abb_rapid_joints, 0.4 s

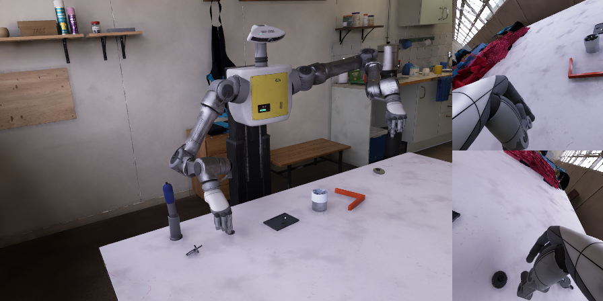R joints 4 40 2 105 33 -72 18, 562 -511 795, -3 3 -100, 99 -13 -3, 9, tips 17 33 122, 18 69 123, 6 47 80, -11 44 71. L joints 57 97 -73 130 68 -34 30, 543 370 981, 0 0 -100, -87 50 0, 0, tips 23 -48 87, 19 -51 134, 6 -47 80, -11 -43 71. Torso joints 726. Base. Camera 1555 -982 1427, -85 43 -29, 47 88 -7
T_ROB_R: MoveAbsJ [3.7,40.4,1.9,104.8,33.3,-71.7,17.8], vmax, fine, tool0;
T_ROB_R: g_MoveTo 8.6;
T_ROB_R: Set_thumb [16.8,33.1,121.9];
T_ROB_R: Set_index [18.1,68.6,123.4];
T_ROB_R: Set_middle [6.5,47.2,80.3];
T_ROB_R: Set_ring [-11.0,43.8,71.1];
T_ROB_L: MoveAbsJ [56.6,97.4,-73.2,130.2,68.1,-34.0,29.9], vmax, fine, tool0;
T_ROB_L: g_MoveTo 0.0;
T_ROB_L: Set_thumb [22.6,-48.0,86.7];
T_ROB_L: Set_index [18.9,-51.5,134.5];
T_ROB_L: Set_middle [6.2,-46.9,80.2];
T_ROB_L: Set_ring [-10.7,-43.4,71.1];
Set_torso [725.8];
Set_base [0.0,0.0,0.0];

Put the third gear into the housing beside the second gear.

T_ROB_R: MoveAbsJ [-1.0,37.6,1.9,112.0,24.8,-73.3,23.9], vmax, fine, tool0;
T_ROB_R: g_MoveTo 8.4;
T_ROB_R: Set_thumb [16.5,33.0,121.9];
T_ROB_R: Set_index [17.9,68.7,123.4];
T_ROB_R: Set_middle [6.2,47.3,79.7];
T_ROB_R: Set_ring [-11.0,43.8,71.2];
T_ROB_L: MoveAbsJ [56.7,97.2,-73.2,130.0,68.1,-34.0,29.9], vmax, fine, tool0;
T_ROB_L: Set_thumb [22.4,-48.6,87.4];
T_ROB_L: Set_index [18.5,-51.0,134.4];
T_ROB_L: Set_middle [6.7,-46.6,79.7];
T_ROB_L: Set_ring [-10.6,-43.3,71.1];
Set_base [0.0,0.2,0.0];
